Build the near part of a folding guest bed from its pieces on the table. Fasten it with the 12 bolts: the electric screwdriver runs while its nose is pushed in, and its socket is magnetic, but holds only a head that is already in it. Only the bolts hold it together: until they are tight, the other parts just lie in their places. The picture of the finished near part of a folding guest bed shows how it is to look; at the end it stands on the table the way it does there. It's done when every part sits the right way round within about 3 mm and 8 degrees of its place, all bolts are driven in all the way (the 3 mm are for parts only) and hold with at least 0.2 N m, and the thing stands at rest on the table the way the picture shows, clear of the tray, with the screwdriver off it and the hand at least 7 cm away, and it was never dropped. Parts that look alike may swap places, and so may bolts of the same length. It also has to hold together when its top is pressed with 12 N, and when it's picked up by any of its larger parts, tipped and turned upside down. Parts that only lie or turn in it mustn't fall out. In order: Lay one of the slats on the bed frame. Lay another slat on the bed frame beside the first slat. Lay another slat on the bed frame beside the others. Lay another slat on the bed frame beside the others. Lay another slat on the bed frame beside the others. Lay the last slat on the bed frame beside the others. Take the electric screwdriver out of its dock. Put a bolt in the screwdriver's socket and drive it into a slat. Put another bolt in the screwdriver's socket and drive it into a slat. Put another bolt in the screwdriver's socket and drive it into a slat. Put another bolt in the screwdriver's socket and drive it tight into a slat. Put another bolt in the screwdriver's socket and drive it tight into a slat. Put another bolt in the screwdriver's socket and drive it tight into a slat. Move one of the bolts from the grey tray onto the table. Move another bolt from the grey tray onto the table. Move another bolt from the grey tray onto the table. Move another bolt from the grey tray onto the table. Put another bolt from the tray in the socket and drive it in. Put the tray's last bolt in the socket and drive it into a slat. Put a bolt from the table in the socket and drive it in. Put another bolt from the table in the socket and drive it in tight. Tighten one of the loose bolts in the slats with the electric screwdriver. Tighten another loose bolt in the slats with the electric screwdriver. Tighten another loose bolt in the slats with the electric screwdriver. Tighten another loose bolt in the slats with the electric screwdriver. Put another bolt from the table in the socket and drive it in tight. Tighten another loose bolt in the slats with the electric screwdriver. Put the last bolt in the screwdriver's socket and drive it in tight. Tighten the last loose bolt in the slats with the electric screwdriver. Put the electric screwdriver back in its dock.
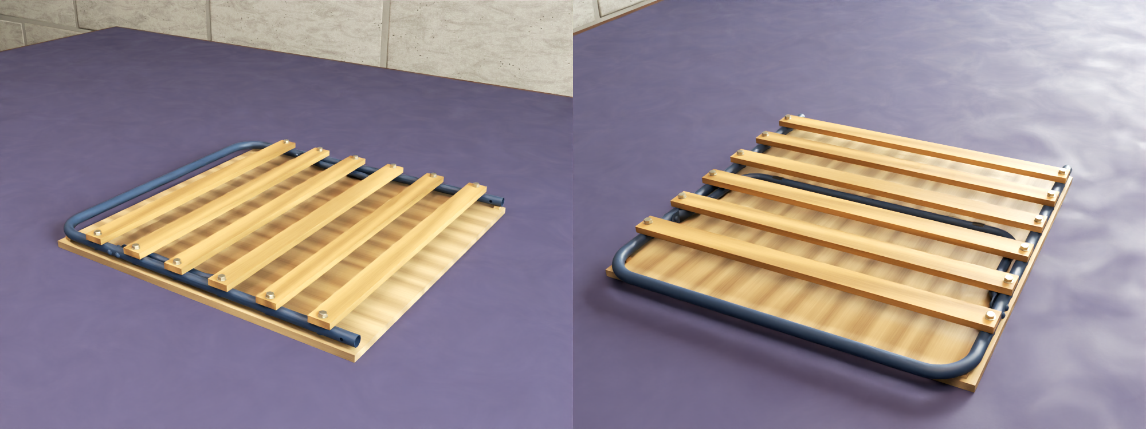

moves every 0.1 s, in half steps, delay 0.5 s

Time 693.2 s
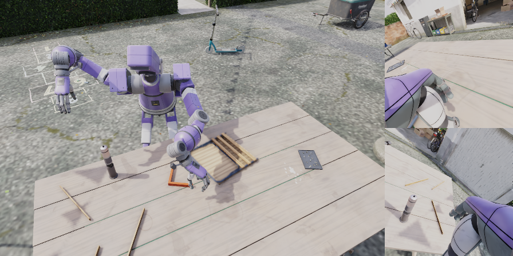C540 R341670496500600500509500400096t515488623i521606624m504606625r487607622e316648586 L499741421497597478401501515038t515479624i523427625m506427626r490460566e501705506

B524460500
B524461499
L501500502 B524460499
B524461500
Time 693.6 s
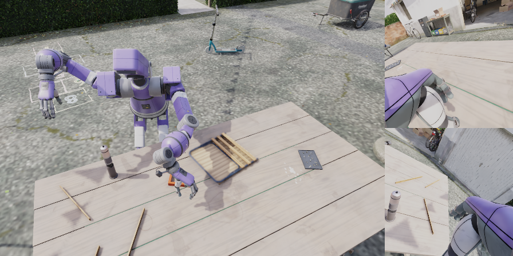C540 R326670486500600500509500400096t515488623i521606624m504606625r487607622e301648576 L484741411497597478401501515038t515479624i523427625m506427626r490460566e486705496

B522463500
B522463500
B521465499
B520467499
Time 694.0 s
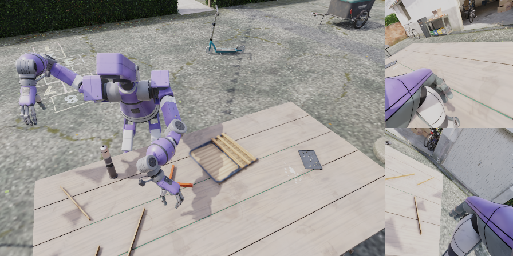C540 R310670474500600500509500400096t515488623i521606624m504606625r487607622e285648564 L468741399497597478401501516038t515479624i523427625m506427626r490460566e470705484

B519469500
B517472500
B515475500
B513478500
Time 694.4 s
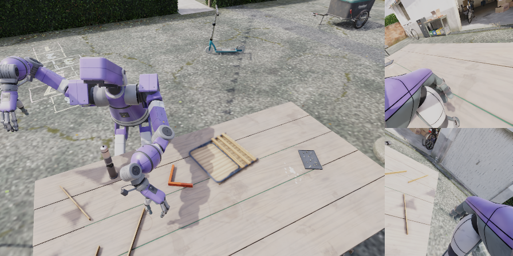C540 R295670463500600500509500400096t515488623i521606624m504606625r487607622e270648553 L453741388497597478401501516038t515479624i523427625m506427626r490460566e455705473

B511481500
B509484500
B508488500
B505492500
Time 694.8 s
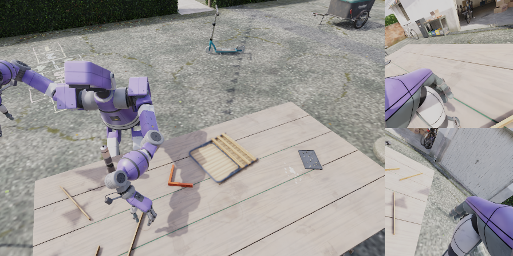C540 R283670455500600501509500400096t515488623i521606624m504606625r487607622e259648545 L441741379497597478401501516038t515479624i523427625m506427626r490460566e443705465

B503496499
hold
hold
hold
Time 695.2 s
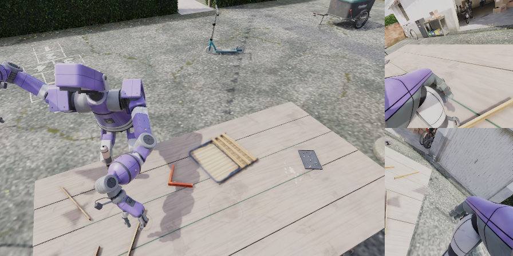C540 R277670450500600500509500400096t515488623i521606624m504606625r487607622e252648540 L434741375497597478401501516038t515479624i523427625m506427626r490460566e437705460

hold
hold
hold
hold
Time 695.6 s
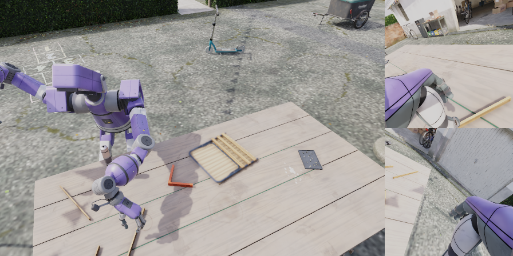C540 R276670449500600500509500400096t515488623i521606624m504606625r487607622e251648540 L433741374497597478401501516038t515479624i523427625m506427626r490460566e436705459

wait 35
L500512500t500499500i500501500m500502500
L497530499
L496550500500498500500m500501499
L495560498t500494499i500503500m500503499r500500499
L495562498t501490498i500505499m500505498r500500497
L497554499t501485497i500507499m500507498
L498546501t501490498m500505499r500500497
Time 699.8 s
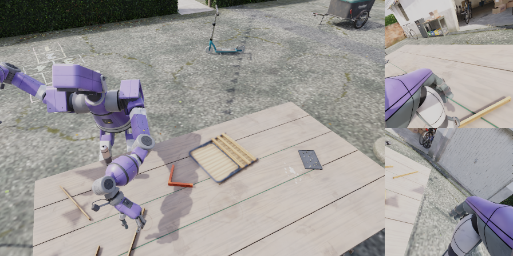C540 R276670449500600500509500400096t515488623i521606624m504606625r487607622e251648540 L433743374497597478401501516036t515479624i523427625m506428626r490460566e435707459

L500534500t500491498i500505499m500505499r500500497
L501522502t500494498i499505499m500505499r500500497
Lt500495499r500500497
Lt500496500i500503500m500503500r500499497
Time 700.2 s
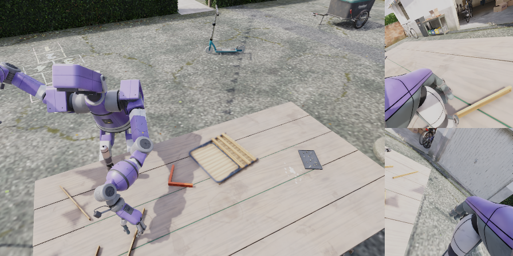C540 R276670449500600500509500400096t515488623i521606624m504606625r487607622e251648540 L432755373497597478401501515025t516471623i523432625m506432624r490460564e433712460

Lt499512504i501496502m500495503r500500506
Lt499512504i501500502m500499503
Lt500503501i500499500m500500501
Lt501490497i499504498m500505498r500500499
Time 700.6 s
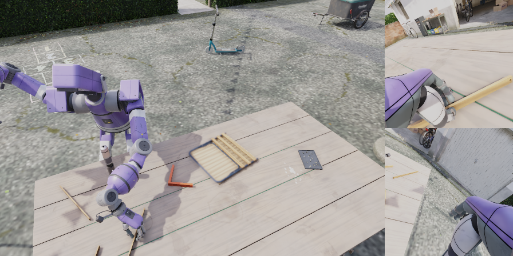C540 R276670449500600500509500400096t515488623i521606624m504606625r487607622e251648540 L432761374497597478401501515007t516460620i523438624m506439623r490459560e432714461

Lt500499500i500501500m500501500r500500501
Lr500500501
Lt499506502
hold
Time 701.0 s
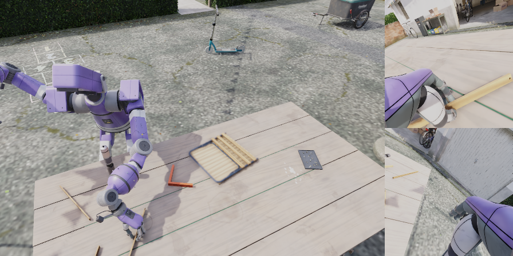C540 R276670449500600500509500400096t515488623i521606624m504606625r487607622e251648540 L432761374497597478401501515016t515469624i524437626m506437625r490460565e432714461

hold
hold
hold
hold
